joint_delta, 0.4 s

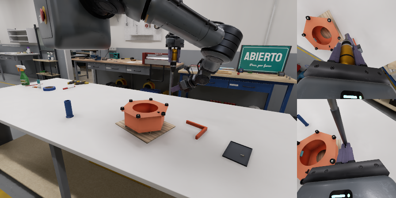R joints 63 33 -85 71 -44 35 -148, 533 -45 962, -10 85 -52, 99 12 0, 3. L joints 114 -3 -117 73 -69 31 47, 532 -29 1140, 0 0 -100, 87 -49 0, 35. Torso joints 517. Base. Camera -178 -644 1221, 61 72 -33, 77 -64 2

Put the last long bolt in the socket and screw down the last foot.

R500498499495500502499507 L499499500497500503498465 B500500500
